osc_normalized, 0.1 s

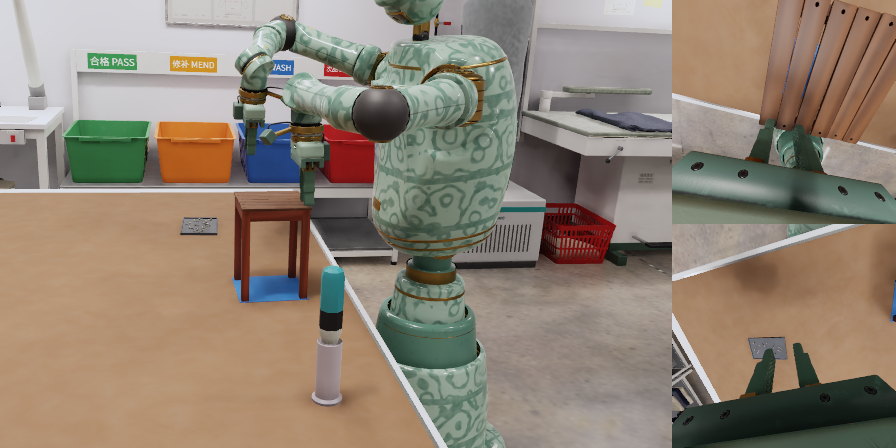R 440 -167 249, 1 -21 -98, -5 98 -21, 26. L 357 187 212, -5 1 -100, 3 -100 -1, 27. Base. Camera 620 1620 588, -21 -94 -28, -98 21 5

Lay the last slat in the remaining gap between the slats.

[0.016, -0.016, -0.031, 0.002, -0.012, -0.027, 0.59, 0.003, 0.000, 0.005, 0.000, 0.000, 0.000, 0.51, 0.000, 0.000, 0.000]
